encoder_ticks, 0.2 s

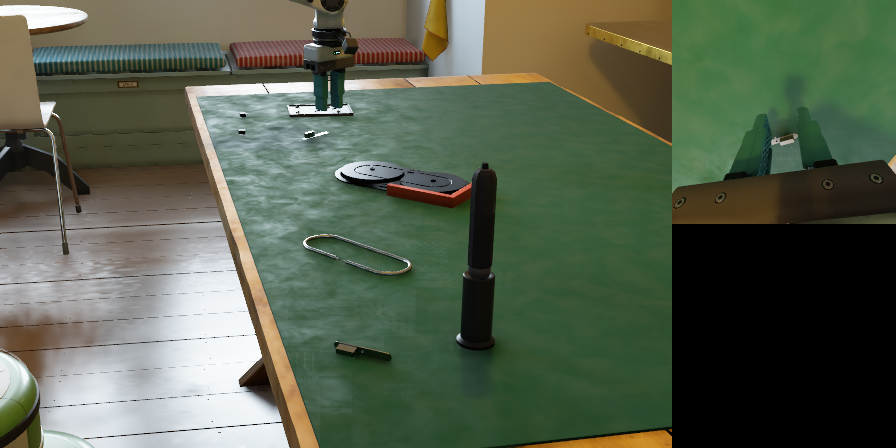R joints -87 82 107 91 99 73 55, 711 429 92, 0 0 -100, -88 -48 0, 30. Torso joints 436. Base. Camera 320 -1609 578, 18 92 -34, 98 -19 0
1062,2984,3267,3084,3170,2878,2669,30,436,0,0,2048

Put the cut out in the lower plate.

1001,2988,3264,3086,3164,2887,2599,30,431,0,0,2048
